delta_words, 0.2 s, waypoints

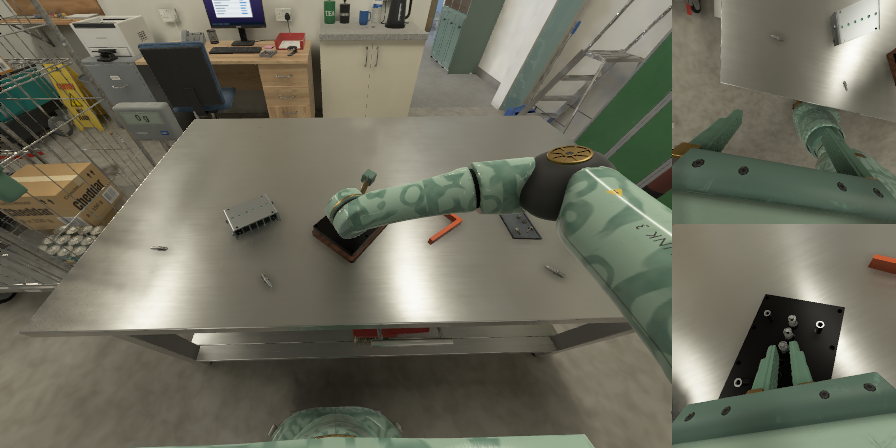R 57 452 417, 15 73 67, 98 0 -22, 17. L -414 159 182, 0 100 0, 100 0 2, 110. Base. Head -1 50. Camera 511, 0 77 64, 100 0 0

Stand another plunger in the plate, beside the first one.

R left 2 up 7 near 7 L right 0 B500500500
